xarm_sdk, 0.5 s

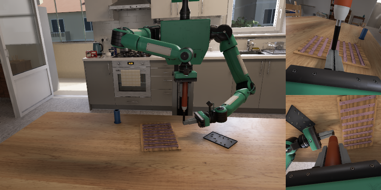R 539 -2 247, -1 -1 -100, 21 -98 0, 29. L 535 5 78, 29 -95 -13, -96 -30 0, 1. Base. Camera 1617 -32 606, -93 -17 -32, -17 99 -4
right.set_servo_cartesian([539.3, -1.7, 247.1, 179.8, 0.5, 11.9])
right.set_gripper_position(227)
left.set_servo_cartesian([535.1, 5.0, 77.8, -178.5, -82.6, -74.4])
left.set_gripper_position(10)
base.move(0.0, 0.0, 0.0)

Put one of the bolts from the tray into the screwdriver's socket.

right.set_servo_cartesian([538.3, -3.0, 239.6, 179.9, 0.5, 11.8])
right.set_gripper_position(0)
left.set_servo_cartesian([535.4, 2.4, 78.3, -183.3, -89.4, -69.6])
left.set_gripper_position(0)
base.move(-0.1, 0.1, 0.0)
